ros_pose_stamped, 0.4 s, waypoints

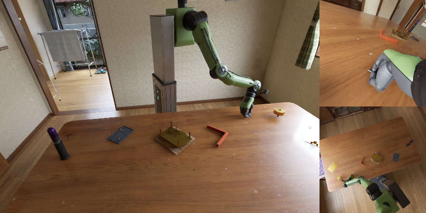R 316 -482 754, 7 -20 -98, -96 -28 0, 0, tips 18 39 104, 19 56 106, 7 45 63, -10 43 56. Base. Camera -546 -1190 1440, 27 82 -51, 94 -34 -6
pose: {position: {x: 0.3165, y: -0.4819, z: 0.7536}, orientation: {x: 0.796, y: -0.596, z: 0.088, w: 0.063}}
gripper: {position: 0.0000}
thumb: {thumb_x: 0.0181, thumb_y: 0.0390, thumb_z: 0.1045}
index: {index_x: 0.0189, index_y: 0.0556, index_z: 0.1059}
middle: {middle_x: 0.0068, middle_y: 0.0452, middle_z: 0.0629}
ring: {ring_x: -0.0103, ring_y: 0.0431, ring_z: 0.0560}
base: {forward: 0.0000, left: 0.0000, turn_left: 0.000}

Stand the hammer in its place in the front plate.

pose: {position: {x: 0.3158, y: -0.4838, z: 0.7616}, orientation: {x: 0.797, y: -0.595, z: 0.086, w: 0.066}}
thumb: {thumb_x: 0.0181, thumb_y: 0.0439, thumb_z: 0.1028}
index: {index_x: 0.0189, index_y: 0.0518, index_z: 0.1048}
middle: {middle_x: 0.0068, middle_y: 0.0445, middle_z: 0.0635}
ring: {ring_x: -0.0103, ring_y: 0.0428, ring_z: 0.0559}
base: {forward: 0.0002, left: 0.0000, turn_left: 0.001}
